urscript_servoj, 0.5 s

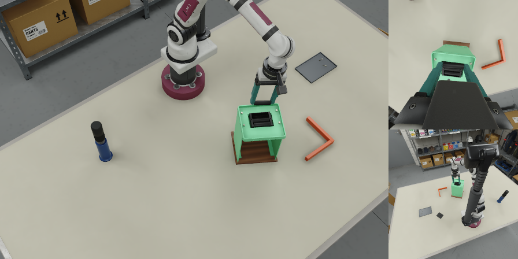R joints -10 16 97 -27 82 -160, 366 48 1001, -4 -7 -100, 54 84 -8, 54. Camera 899 -643 2135, -43 33 -84, 61 79 0
servoj([-0.1707, 0.2868, 1.7002, -0.4760, 1.4316, -2.7840])
rq_move(83)

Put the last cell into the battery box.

servoj([-0.1160, 0.3418, 1.7150, -0.4390, 1.3321, -2.7954])
rq_move(115)
